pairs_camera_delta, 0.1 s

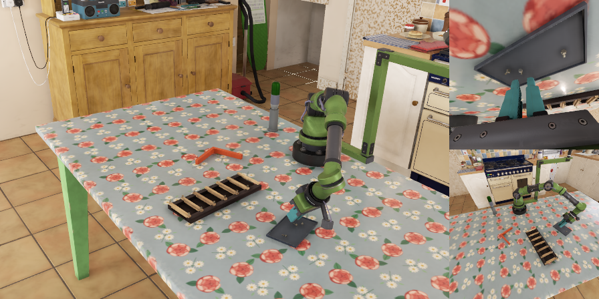R 208 196 1400, -32 52 79, -84 23 -50, 13. Camera 814, 2 -90 -43

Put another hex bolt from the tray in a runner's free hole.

position x=+1 y=+3 z=+1 rotation rx=-0.2 ry=+0.1 rz=+0.1
